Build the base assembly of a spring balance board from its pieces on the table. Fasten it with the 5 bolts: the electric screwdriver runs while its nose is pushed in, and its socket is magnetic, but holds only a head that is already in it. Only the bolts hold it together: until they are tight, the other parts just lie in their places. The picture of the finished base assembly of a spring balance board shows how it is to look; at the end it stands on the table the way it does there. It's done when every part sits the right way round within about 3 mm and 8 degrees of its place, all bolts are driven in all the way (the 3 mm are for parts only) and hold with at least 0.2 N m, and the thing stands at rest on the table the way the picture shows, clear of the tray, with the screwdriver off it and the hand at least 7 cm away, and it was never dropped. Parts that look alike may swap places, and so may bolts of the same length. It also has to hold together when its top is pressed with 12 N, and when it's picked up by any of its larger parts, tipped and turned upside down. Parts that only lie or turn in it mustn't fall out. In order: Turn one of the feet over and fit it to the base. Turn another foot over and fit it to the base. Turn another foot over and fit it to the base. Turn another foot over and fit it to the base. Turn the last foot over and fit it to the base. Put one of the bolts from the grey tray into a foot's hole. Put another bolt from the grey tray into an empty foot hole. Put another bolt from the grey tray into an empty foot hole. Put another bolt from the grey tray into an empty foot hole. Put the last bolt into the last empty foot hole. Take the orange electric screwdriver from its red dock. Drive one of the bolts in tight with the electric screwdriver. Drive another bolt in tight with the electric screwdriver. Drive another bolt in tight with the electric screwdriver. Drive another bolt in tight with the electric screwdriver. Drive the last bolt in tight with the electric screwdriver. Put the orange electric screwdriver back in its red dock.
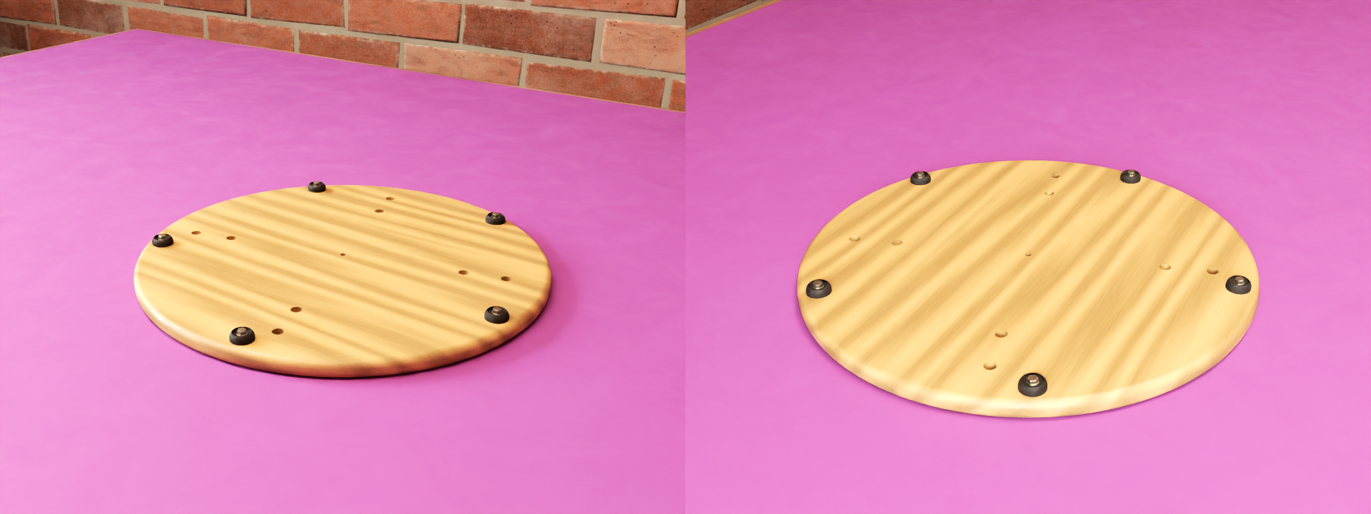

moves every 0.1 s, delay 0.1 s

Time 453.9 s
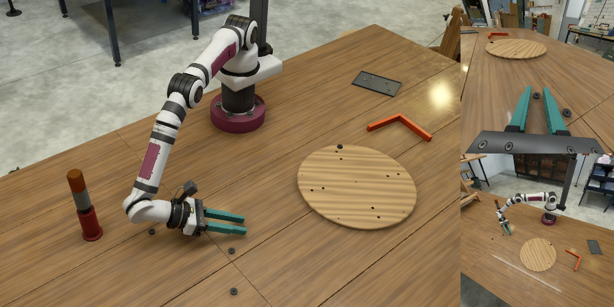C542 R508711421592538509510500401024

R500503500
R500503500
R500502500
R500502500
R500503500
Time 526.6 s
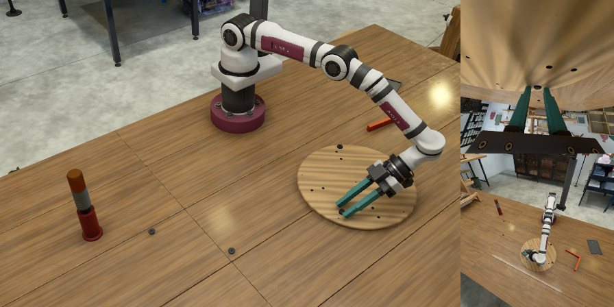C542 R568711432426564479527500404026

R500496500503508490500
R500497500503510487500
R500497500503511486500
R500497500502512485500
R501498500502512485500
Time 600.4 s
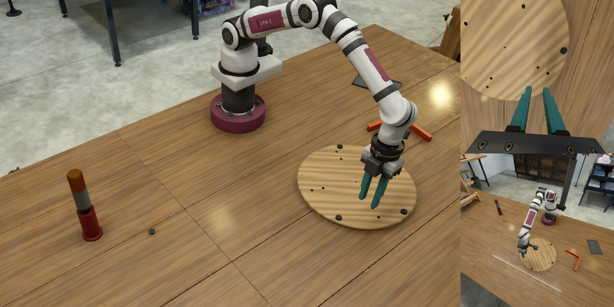C542 R579700429497600496562499421023

R455494495508514491500
R455495495507515490500
R455496495506515490500
R455496495506515489500
R455497495505515489500
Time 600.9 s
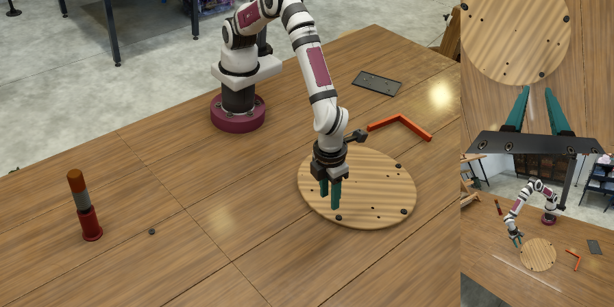C542 R555697427517598506539499408032

R455496495504514489500
R456497496504514489500
R456500496503514489500
R456502496502514489500
R457501496502514489500
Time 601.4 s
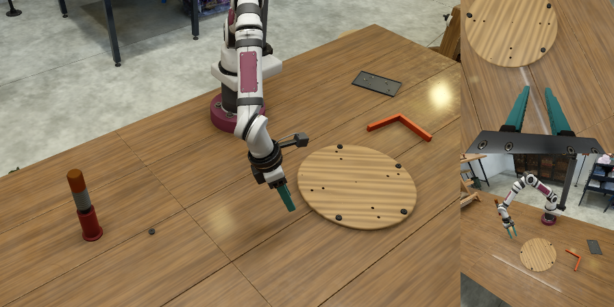C542 R532696425541591504513499401032

R457500496501514489500
R456501496500515488500
R456502497500515488500
R457503496499514489500
R457504495498514489500
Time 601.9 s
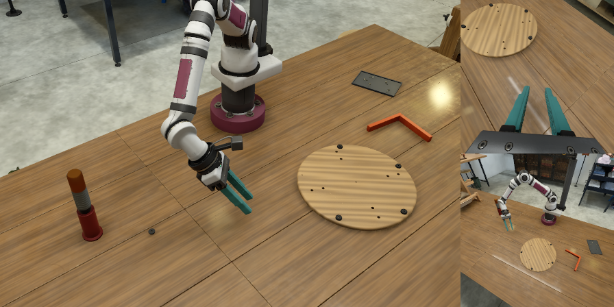C542 R506696423561578489483500401032

R456504495497514489500
R455504496497514489500
R456505495496515489500
R457506495495515489500
R458507497495515489500
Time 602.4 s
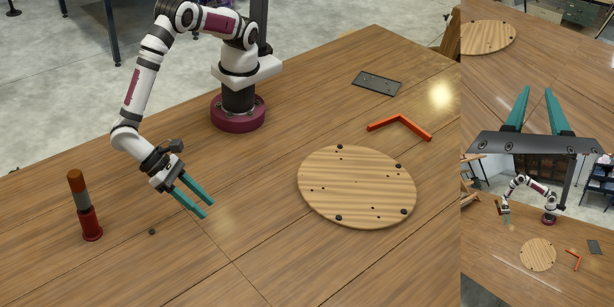C542 R484698421571564469460500408032

R458508497495514489500
R457509496494514490500
R458513496493515491500
R459517496493514492500
R467519497494511493500
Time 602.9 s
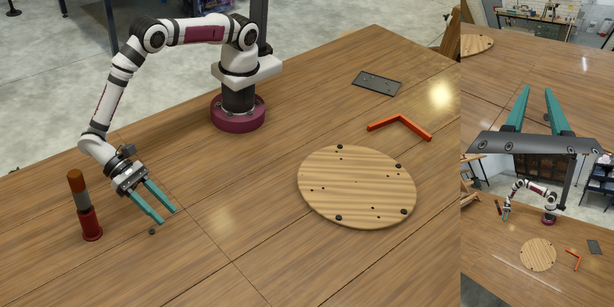C542 R461703420570545444437500422032

R480517498496507496500
R491513499498504499500
R497509499500502500500
hold
hold
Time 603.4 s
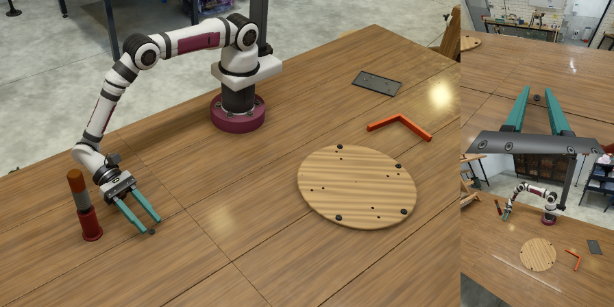C542 R453710420567538436431500428032

hold
hold
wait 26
R500501500500500500492
hold
R499502500
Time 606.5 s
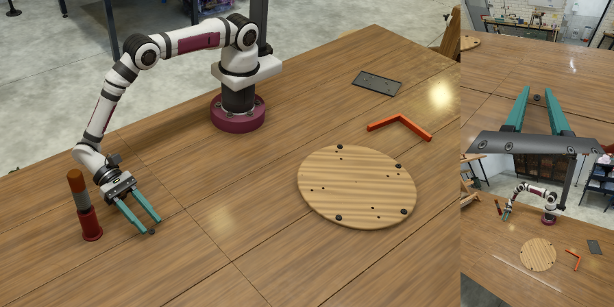C542 R453710420566538436431500428027

R499503500
R499504500
R499505500
R499505500
R500505500
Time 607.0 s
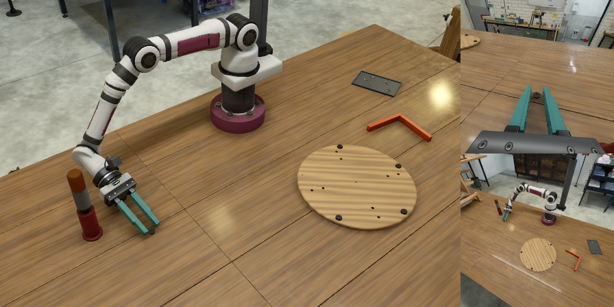C542 R453712420567538436431500428024

R500504500
hold
hold
R500500500
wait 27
R500500500500500500497
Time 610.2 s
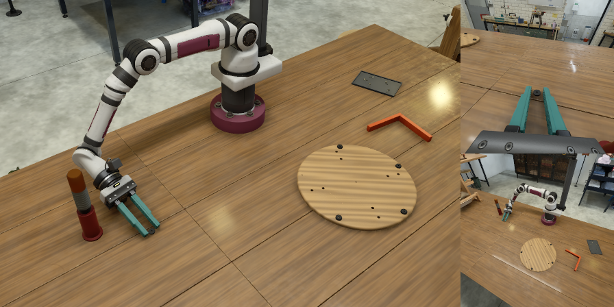C542 R453713420566538436431500428024

hold
R500500500500500500497
hold
R500500500500500500497
hold
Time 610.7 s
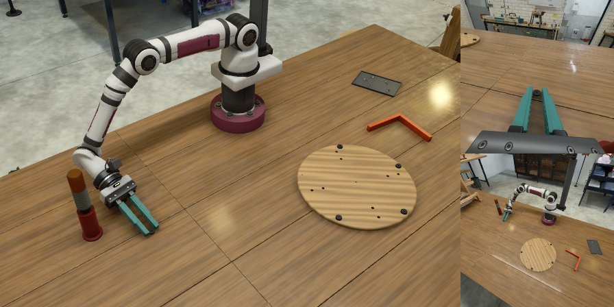C542 R453713420567538436431500428016

R500500500500500500497
hold
hold
hold
R500500500500500500497
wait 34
R500499500
R501498500
R505495499501500501500
R510491499503500503500
R517488498505500506500
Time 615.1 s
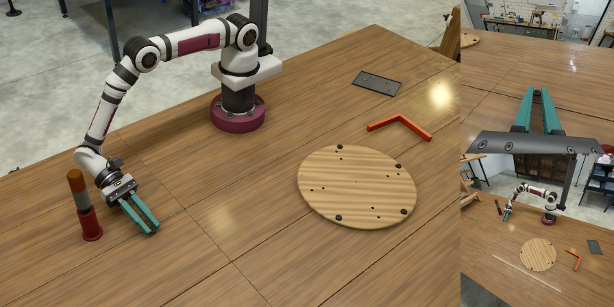C542 R455711419565541436430500428016

R526487498508500508500
R533488500510500510500
R538489502512499512500
R540490503513499513500
R541492504513499514500
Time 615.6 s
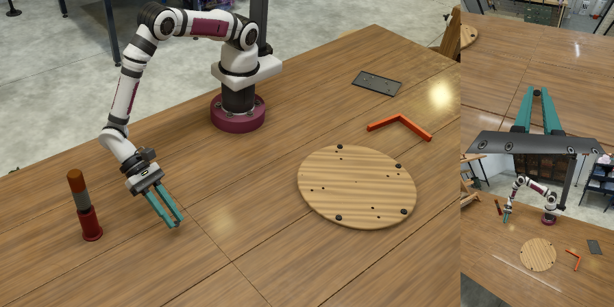C542 R471706419556561444430499429016

R541494505514499514500
R542495506514499514500
R540497508513499513500
R538498510513500512500
R533497509511500511500
